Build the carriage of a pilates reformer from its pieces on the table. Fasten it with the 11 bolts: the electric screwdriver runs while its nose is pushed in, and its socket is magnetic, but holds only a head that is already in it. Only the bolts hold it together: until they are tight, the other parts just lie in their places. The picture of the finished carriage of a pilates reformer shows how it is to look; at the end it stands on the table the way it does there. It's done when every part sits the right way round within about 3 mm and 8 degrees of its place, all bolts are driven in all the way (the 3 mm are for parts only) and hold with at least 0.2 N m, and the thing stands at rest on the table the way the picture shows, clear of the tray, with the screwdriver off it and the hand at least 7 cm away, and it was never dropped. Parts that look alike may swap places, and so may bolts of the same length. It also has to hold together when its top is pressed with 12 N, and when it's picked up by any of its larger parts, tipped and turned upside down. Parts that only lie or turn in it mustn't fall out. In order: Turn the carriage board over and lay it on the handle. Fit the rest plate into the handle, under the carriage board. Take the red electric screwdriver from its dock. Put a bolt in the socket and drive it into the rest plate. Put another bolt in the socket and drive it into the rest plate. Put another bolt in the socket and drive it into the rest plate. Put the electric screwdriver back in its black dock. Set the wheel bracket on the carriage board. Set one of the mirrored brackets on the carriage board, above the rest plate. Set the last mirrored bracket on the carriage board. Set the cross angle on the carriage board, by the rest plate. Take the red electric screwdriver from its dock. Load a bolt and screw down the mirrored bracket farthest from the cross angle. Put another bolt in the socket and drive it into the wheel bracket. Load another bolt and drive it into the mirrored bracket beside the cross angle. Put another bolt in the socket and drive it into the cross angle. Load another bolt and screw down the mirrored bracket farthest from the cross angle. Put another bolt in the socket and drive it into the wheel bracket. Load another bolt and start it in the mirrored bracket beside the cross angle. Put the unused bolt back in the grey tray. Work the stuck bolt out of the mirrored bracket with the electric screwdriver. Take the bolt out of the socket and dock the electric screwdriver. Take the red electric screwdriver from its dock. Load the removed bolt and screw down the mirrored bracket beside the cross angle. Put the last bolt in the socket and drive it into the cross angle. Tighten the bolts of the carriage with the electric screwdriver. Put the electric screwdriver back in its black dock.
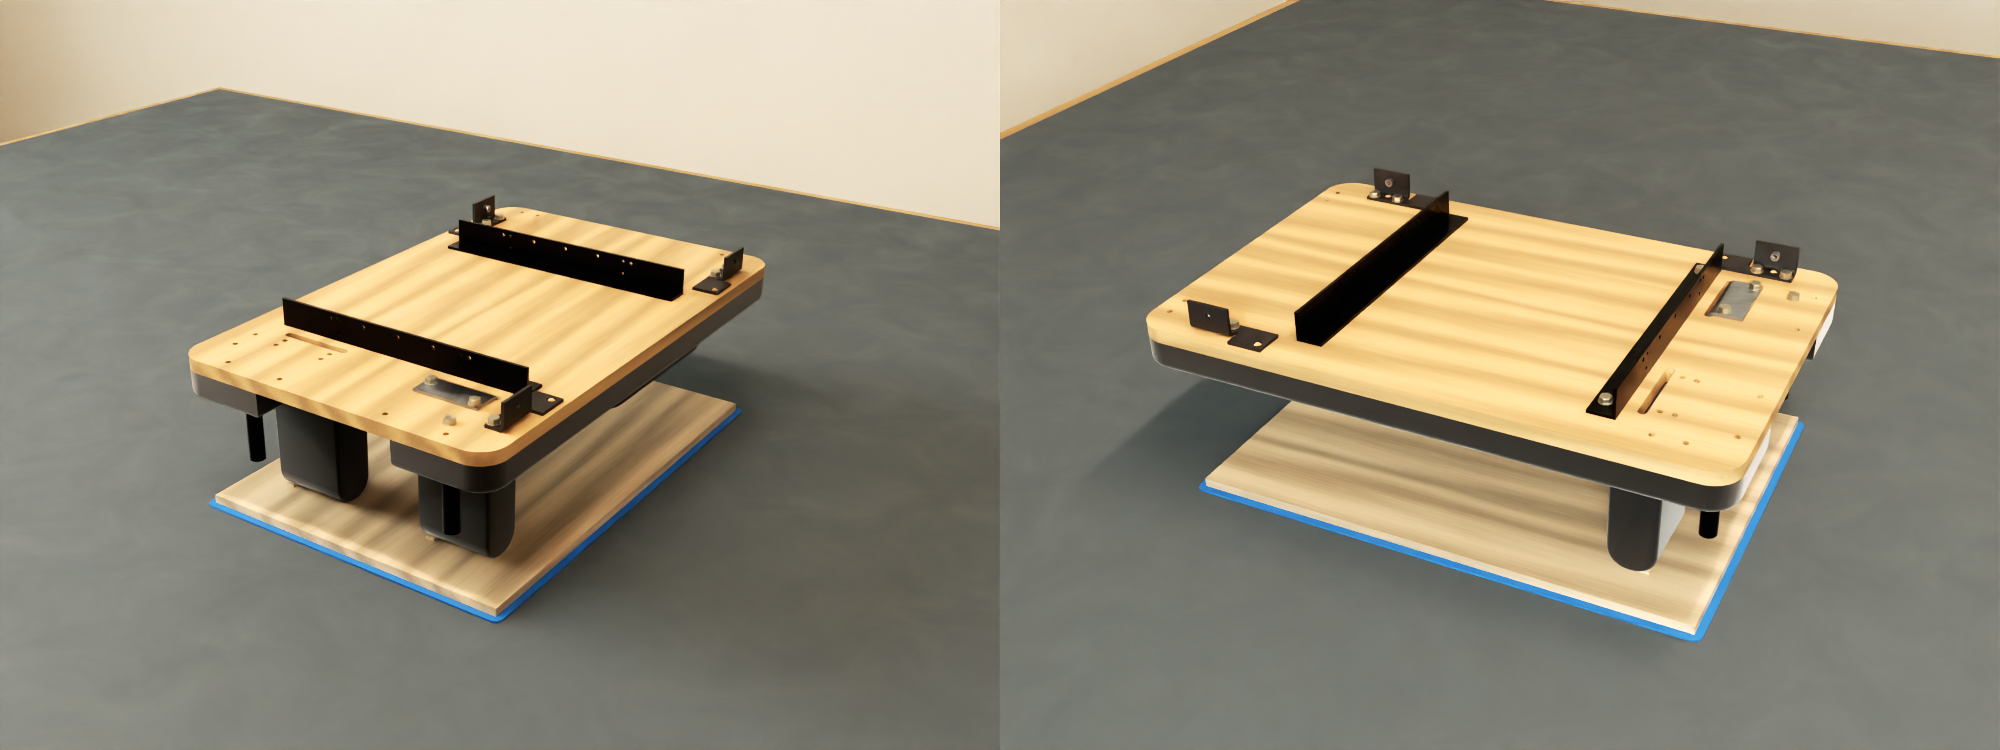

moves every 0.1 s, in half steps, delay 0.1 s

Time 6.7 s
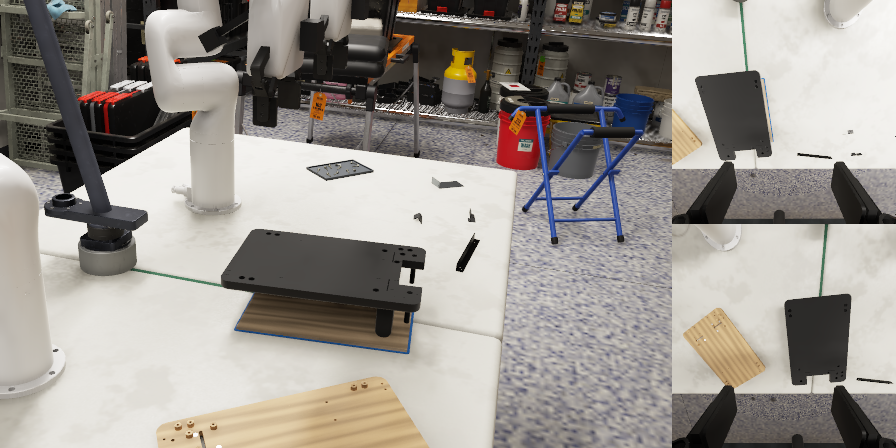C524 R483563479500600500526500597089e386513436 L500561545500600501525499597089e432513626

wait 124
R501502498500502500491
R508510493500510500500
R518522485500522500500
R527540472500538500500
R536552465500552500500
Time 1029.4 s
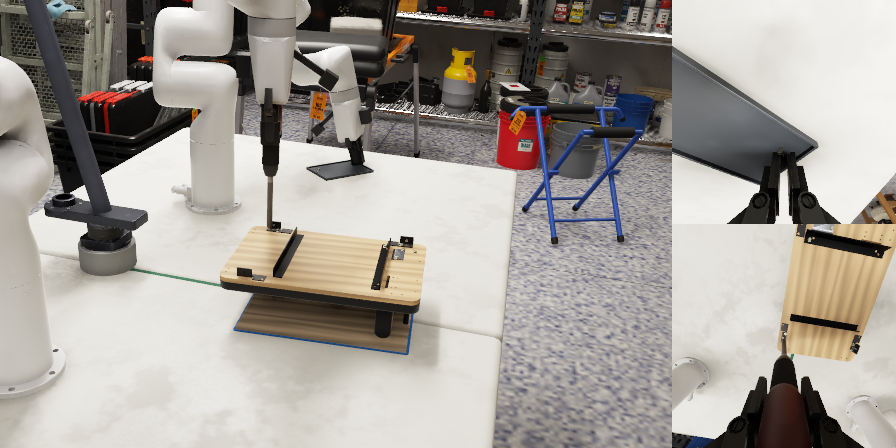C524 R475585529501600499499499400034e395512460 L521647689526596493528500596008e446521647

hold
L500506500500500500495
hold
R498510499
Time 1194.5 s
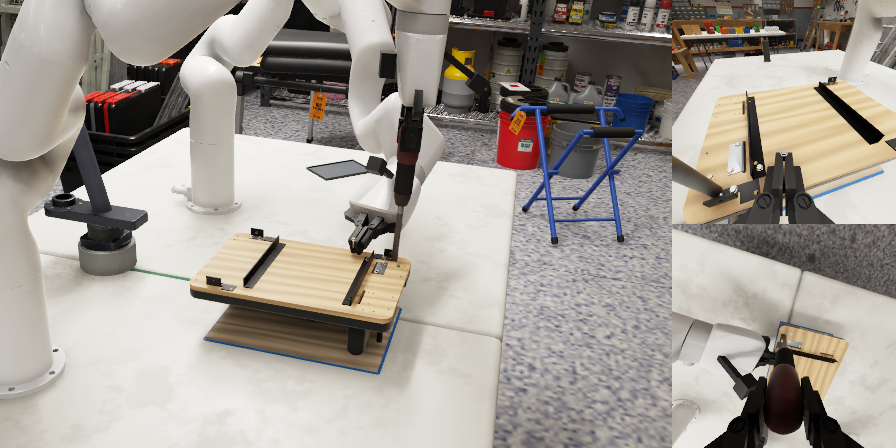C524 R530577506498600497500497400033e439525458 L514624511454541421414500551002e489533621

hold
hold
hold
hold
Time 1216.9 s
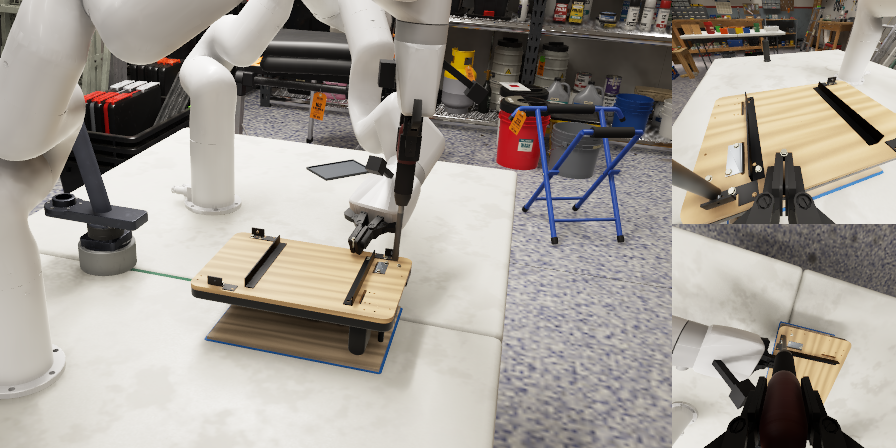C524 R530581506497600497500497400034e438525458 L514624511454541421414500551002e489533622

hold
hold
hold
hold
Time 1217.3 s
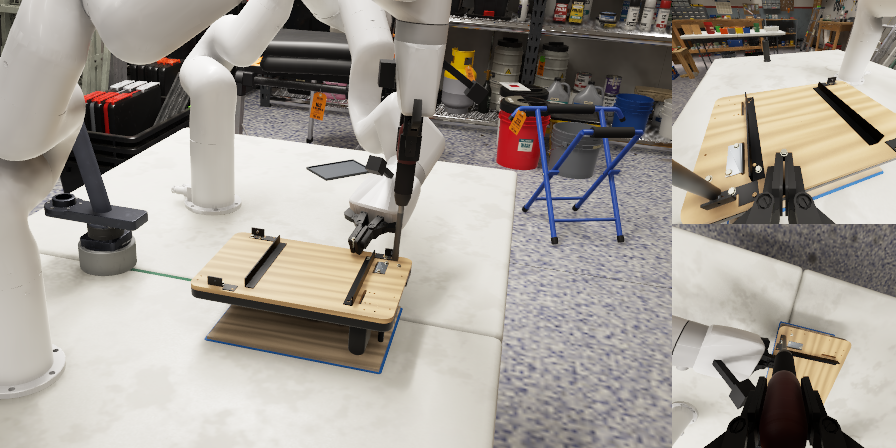C524 R530580506498600497500497400034e438525458 L514624511454541421414500551002e489533622

hold
R499500497503500499500
R499502495505500499500 L500504500
R499502493
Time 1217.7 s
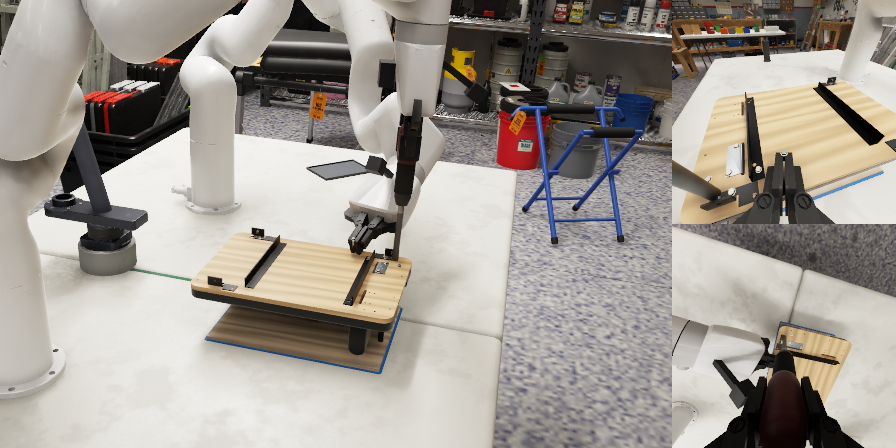C524 R530580506498600498500498400034e438525458 L514624511454541421414500551002e489533621

R499502493505500499500
hold
hold
hold
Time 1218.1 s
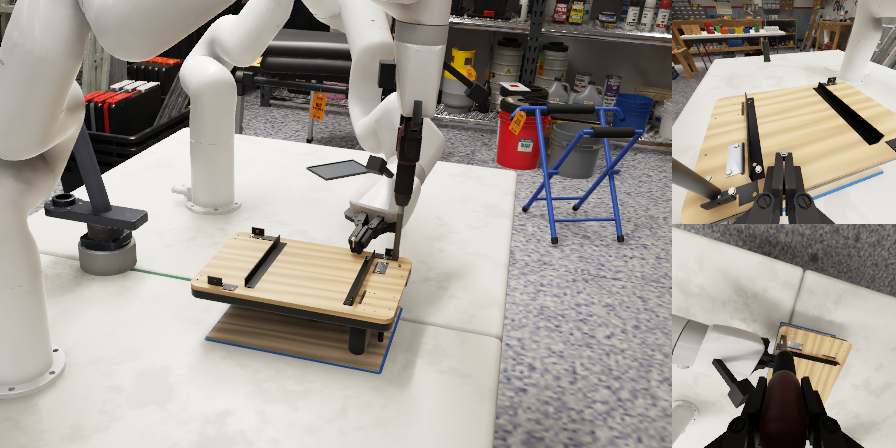C524 R530580505498600499501499400034e437524457 L514624511454541421414500551002e489533622

hold
hold
hold
hold
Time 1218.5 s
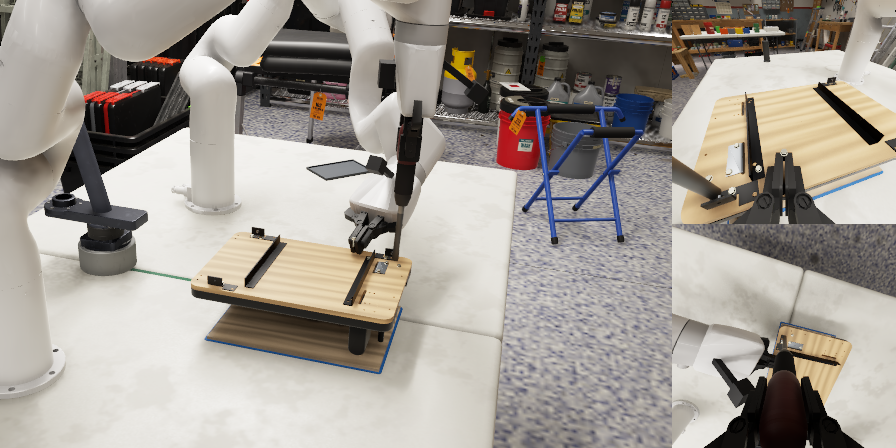C524 R530580505498600499501499400034e437524457 L514624511454541421414500551002e489533622

hold
R500502496
hold
hold
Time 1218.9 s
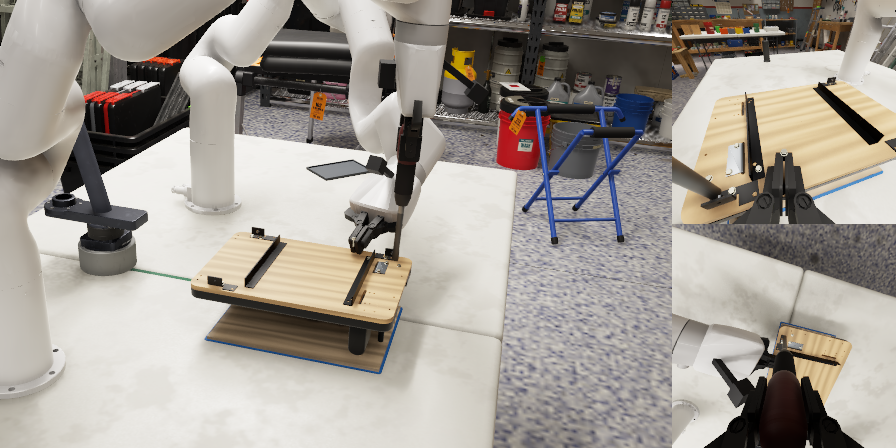C524 R530580505498600499501499400034e437524457 L514624511454541421414500551002e489533622

hold
hold
hold
hold
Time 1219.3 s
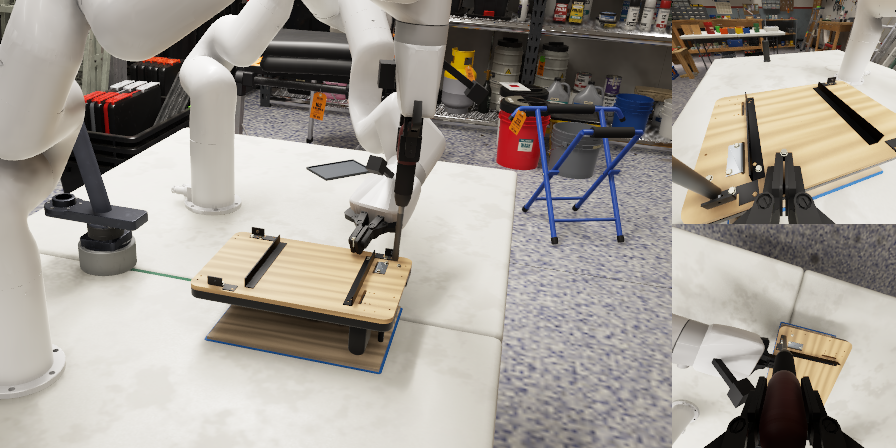C524 R530580505498600499501499400034e437524457 L514624511454541421414500551002e489533622

hold
hold
hold
hold
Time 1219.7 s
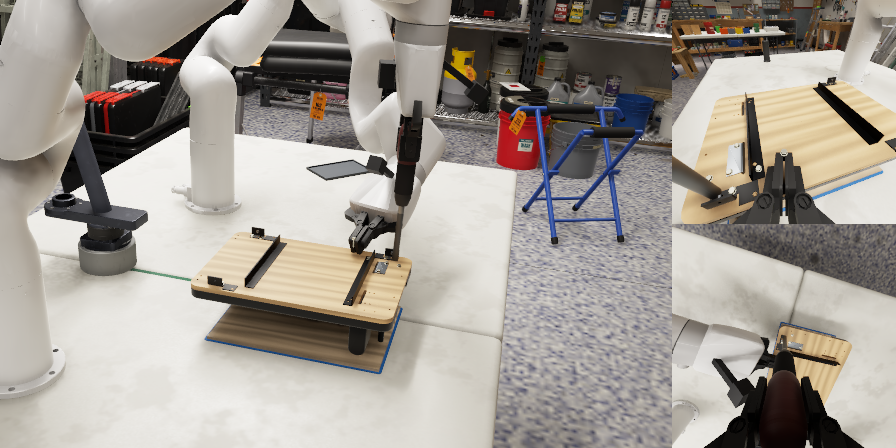C524 R530580505498600499501499400034e437524457 L514624511454541421414500551002e489533622

hold
R500502496504500500500
R501502494 L498508499
R500502491507502499500
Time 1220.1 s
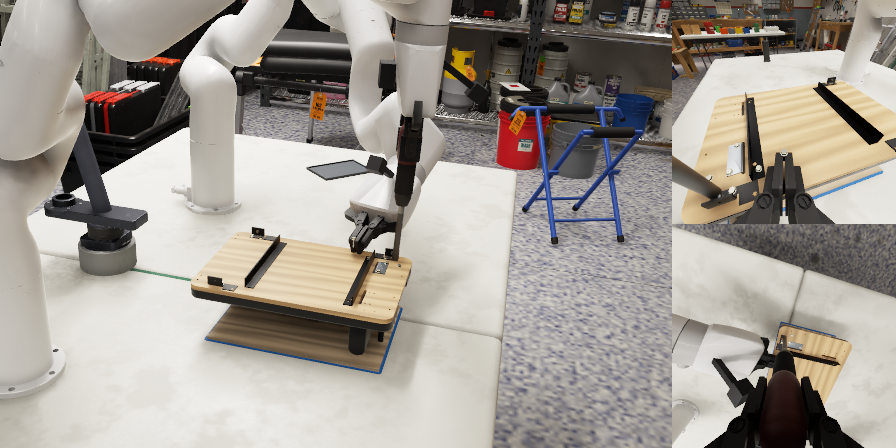C524 R530580505498600499501499400034e437524457 L514624511454541421414500551002e489533622

R499502490507502499500
hold
hold
R501502494
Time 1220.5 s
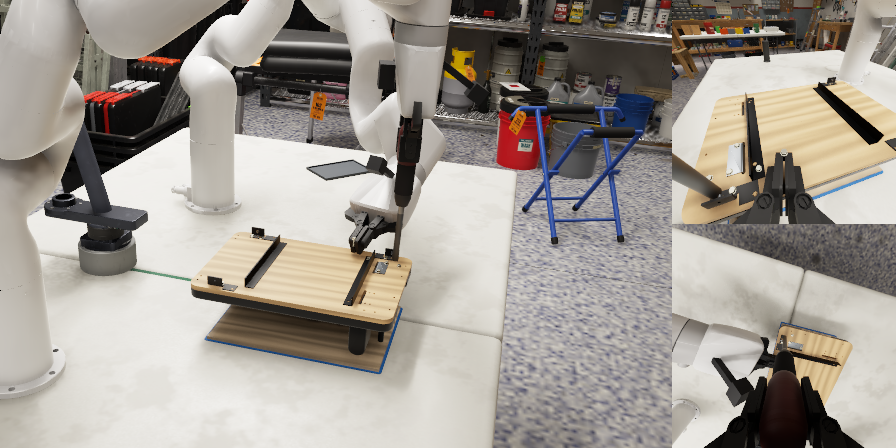C524 R530580504498600500501500400034e436524456 L514624511454541421414500551002e490533622

hold
hold
hold
hold
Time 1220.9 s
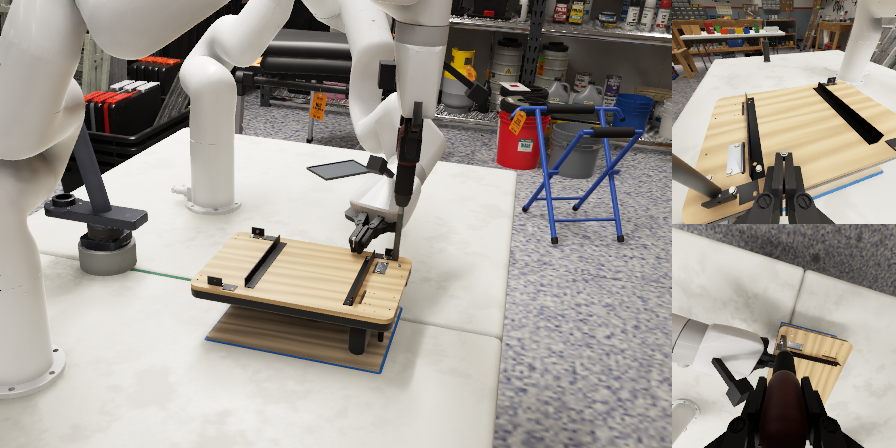C524 R530580504498600500501500400034e437524456 L514624511454541421414500551002e490533622

hold
hold
R500502491507500499500
R501502489509500500500 L497508501
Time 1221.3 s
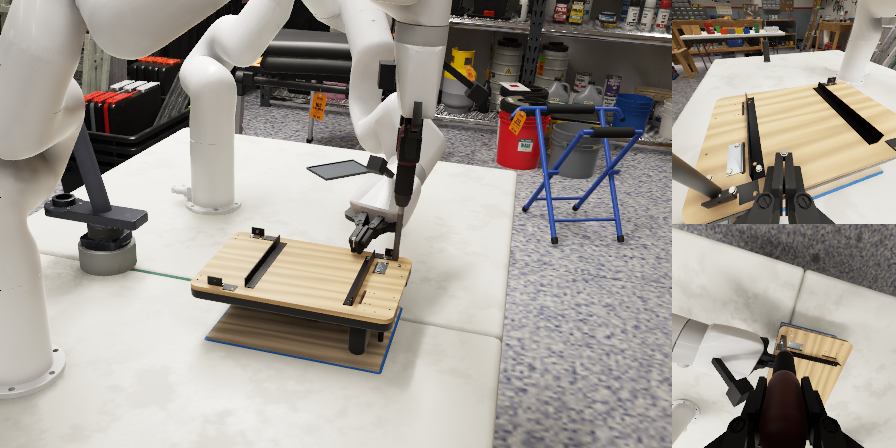C524 R530580504498600501501501400034e436524456 L514624511454541421414500551002e490533622

R501502487509502500500
R500504488509502500500
R501504489
hold
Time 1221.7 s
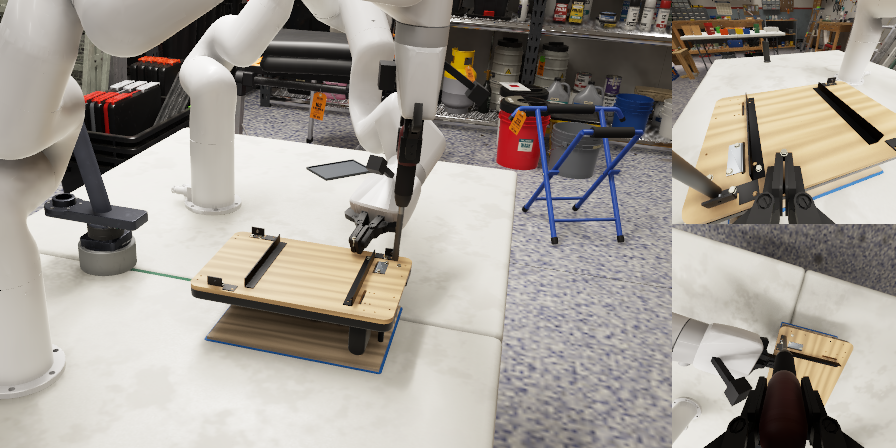C524 R530580503498600502501502400034e436523455 L514624511454540421414500551002e489533622

hold
hold
hold
hold
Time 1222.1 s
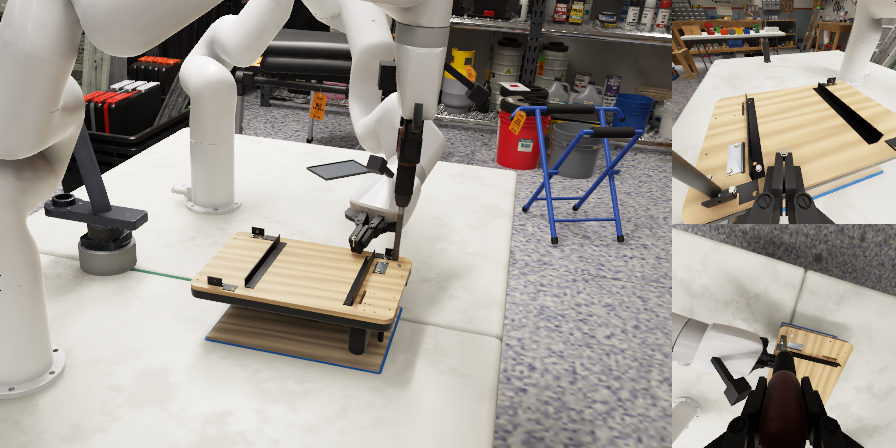C524 R530580503498600502501502400034e436523455 L514624511454540421414500551002e490533622

hold
hold
R500504491
R501504489509502500500
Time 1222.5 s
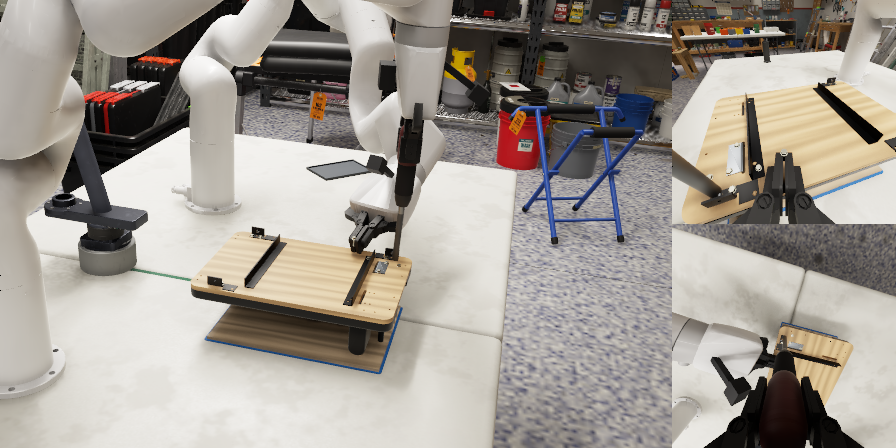C524 R530580503498600503501503400034e436523455 L514624511454540421414500551002e489533622

R501504487511502501500
R502506485
R501504487509502500500
L498512499
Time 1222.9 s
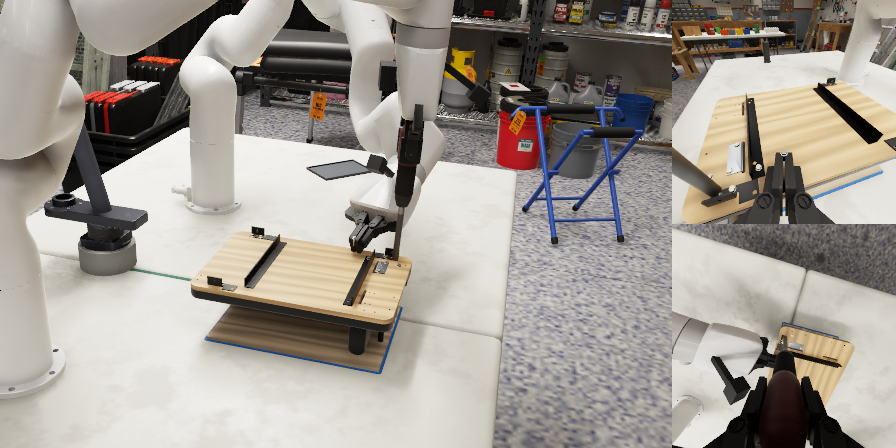C524 R530580502498600505501505400034e435523455 L514624511453540421414500551002e489533622

hold
R501506489
hold
hold
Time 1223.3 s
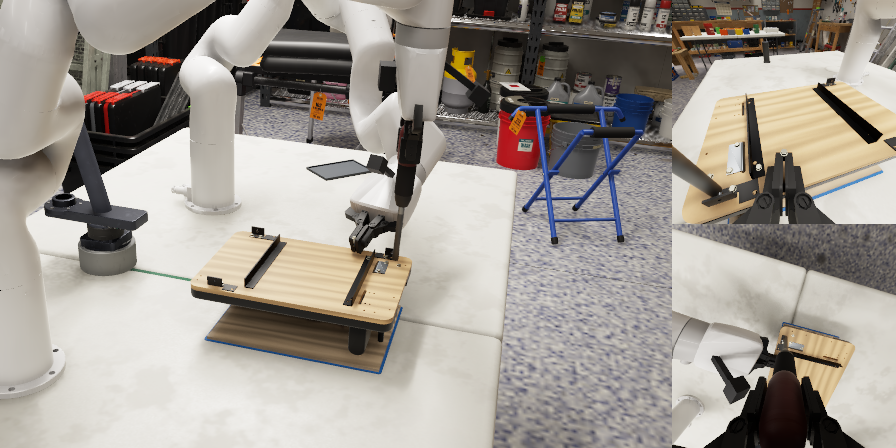C524 R530580502498600505501505400034e435523455 L515624511453540421414500551002e490533622

hold
R501506489
hold
R501506487509502500500 L497514498
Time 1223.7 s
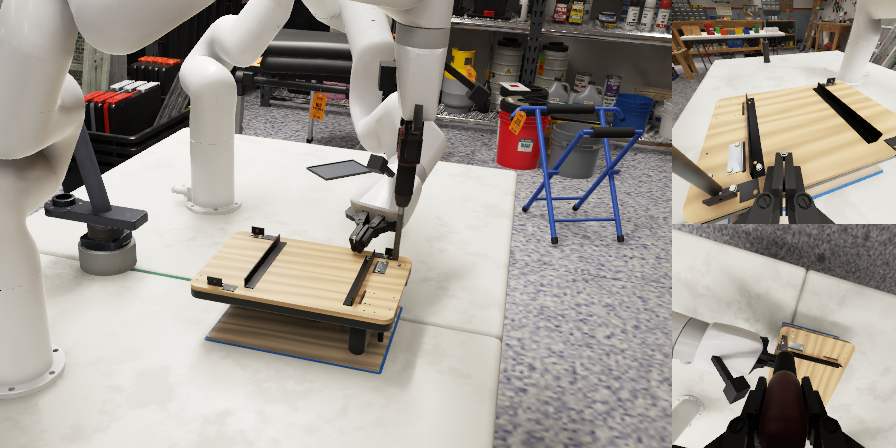C524 R530580502498600505501505400034e435523454 L515624511453540421414500551002e490533622

R500506484
R501508482511502501500
R501508482511502501500
hold
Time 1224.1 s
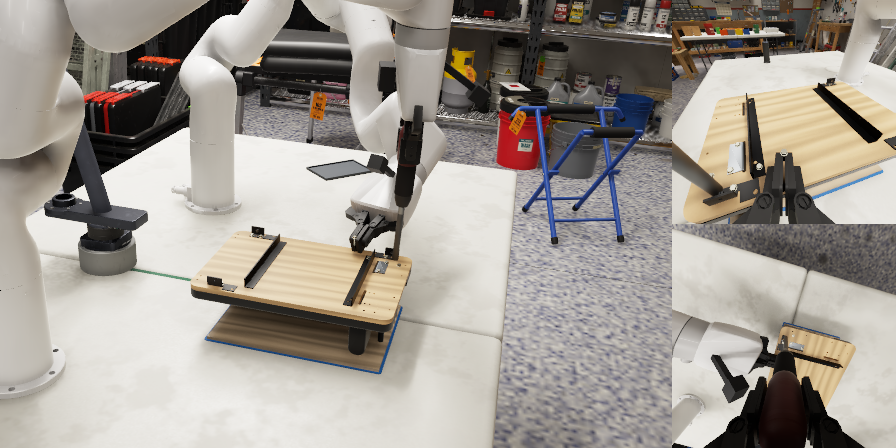C524 R530580502499600507501507400034e434522454 L515623511453540421414500551002e490533622

hold
hold
hold
hold
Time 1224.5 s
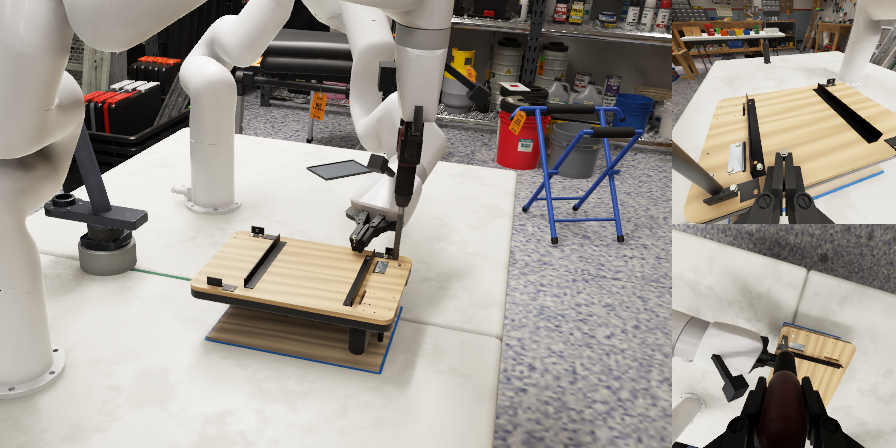C524 R530580501499600507501507400034e434522454 L515624510454540421414500551002e490534622

hold
R501506489
hold
hold
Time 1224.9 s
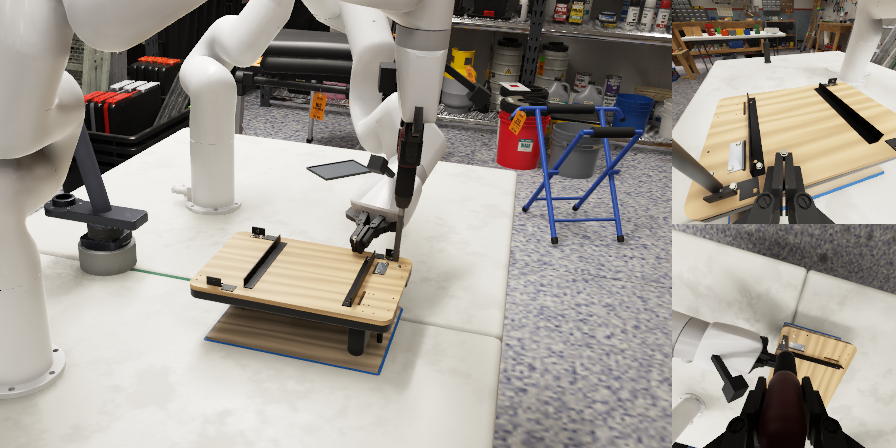C524 R530580501499600507501507400035e434522454 L515624511454540421414500551002e490534622

R502508485511502501500
R501508482
R501508482511502501500
R501508482511502501500
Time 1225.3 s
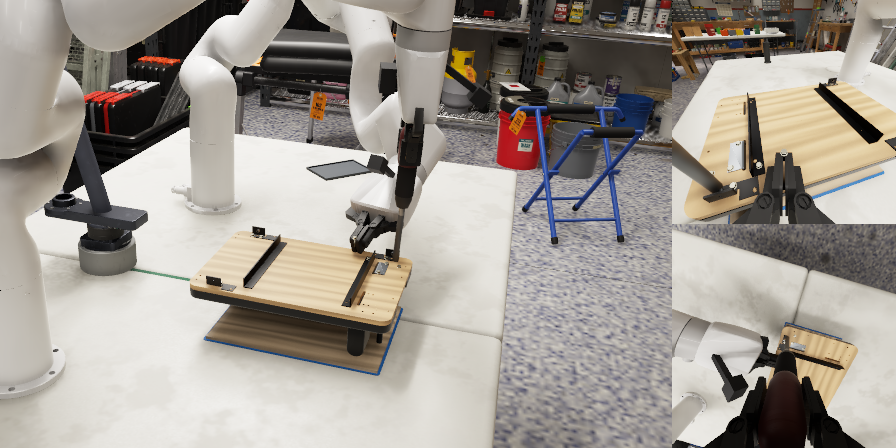C524 R530580501498600509501509400035e433522453 L515623510454540421414500551002e490533622

hold
hold
hold
hold
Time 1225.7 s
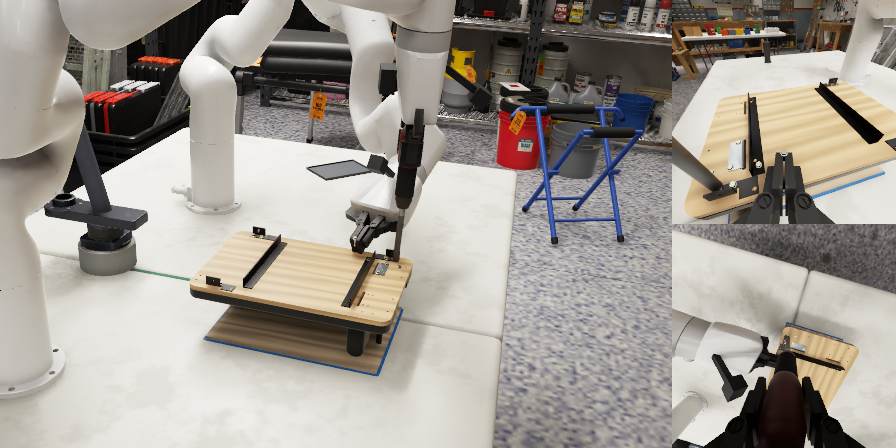C524 R530580500499600510501510400035e433521453 L515623510454540421414500550002e490533622

hold
hold
hold
hold
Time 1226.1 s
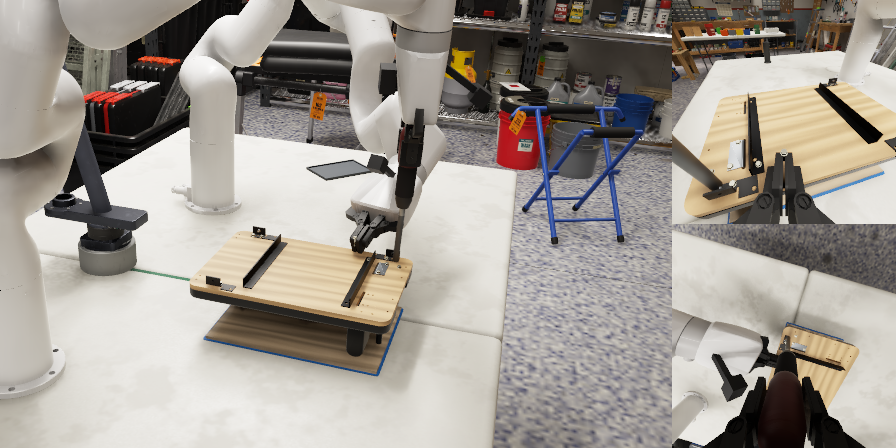C524 R530580500499599510501510401036e433521453 L515623511454540421414500551002e490533622

R500508484508502502500
R501508482511502501500 L495516501
R499508481
R499510481511502501500 L495518501
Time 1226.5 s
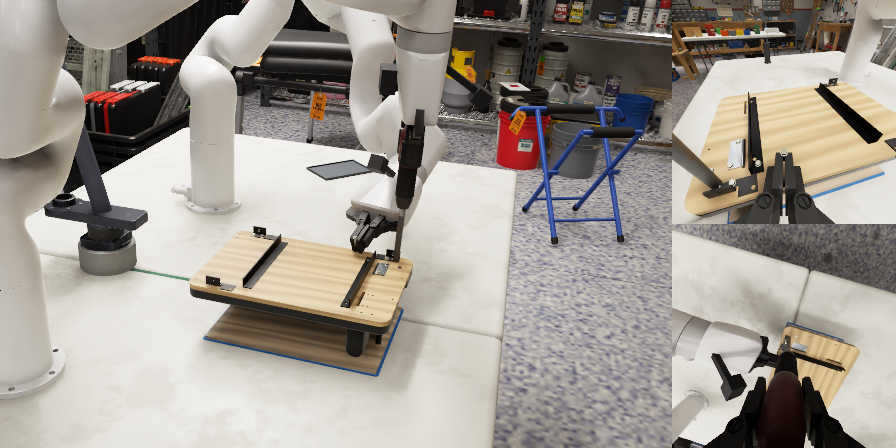C524 R530580500499599511501511401036e432521452 L515623511454540421414500551002e490534622

hold
R501510482
hold
hold
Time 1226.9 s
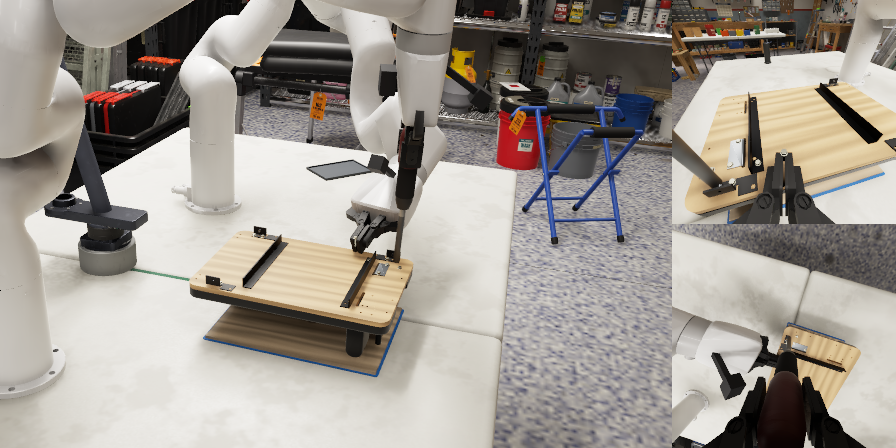C524 R530581499499599512501512401036e432521452 L515624510454540421414500550002e490534622

L493516505
hold
hold
hold
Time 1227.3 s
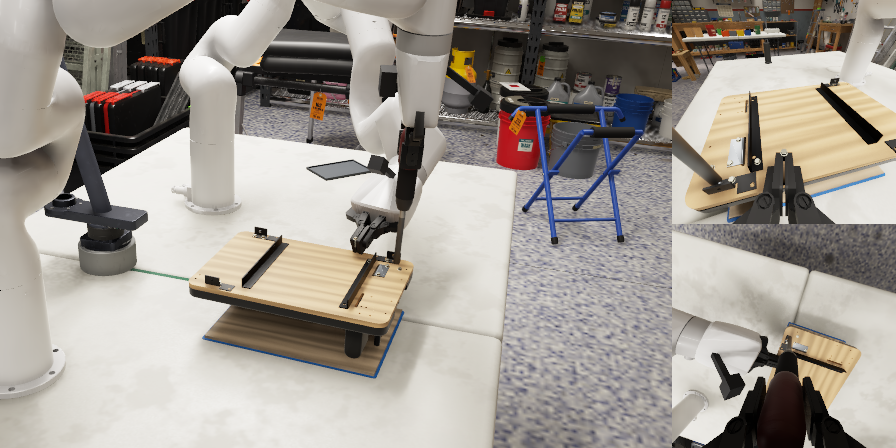C524 R530581499499599512501512401036e432521452 L515624510454540421414500550002e490534622

hold
R501508487511502501500
R500508484
R501508482512502502500
